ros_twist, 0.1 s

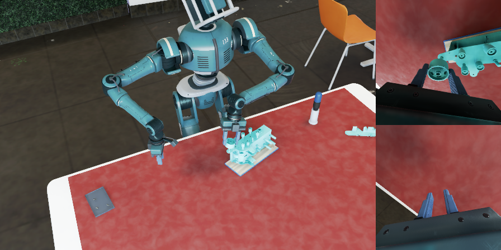R 409 -411 143, 0 0 -100, 89 -46 0, 27. L 467 -77 168, 21 -24 -95, 20 96 -20, 48. Base. Camera 1616 -639 1454, -71 22 -67, 36 93 -7

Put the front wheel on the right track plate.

right_twist: {linear: {x: 0.000, y: 0.000, z: 0.000}, angular: {x: 0.00, y: 0.00, z: 0.00}}
right_gripper: {position: 0.027}
left_twist: {linear: {x: -0.012, y: 0.007, z: -0.020}, angular: {x: 0.00, y: 0.00, z: 0.00}}
left_gripper: {position: 0.039}
cmd_vel: {linear: {x: 0.000, y: 0.000}, angular: {z: 0.00}}
